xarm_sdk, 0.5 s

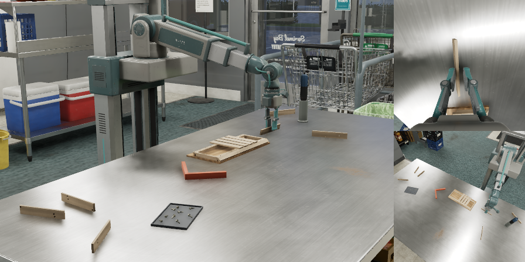R 612 98 27, 0 0 -100, 100 -9 0, 17. Base. Camera 1688 -1865 578, -58 78 -25, 80 59 -1
arm.set_servo_cartesian([612.4, 98.1, 27.3, 179.8, 0.0, 85.0])
arm.set_gripper_position(152)
base.move(0.0, 0.0, 0.0)

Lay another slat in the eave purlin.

arm.set_servo_cartesian([615.4, 97.0, 24.4, 179.7, 0.0, 85.1])
arm.set_gripper_position(338)
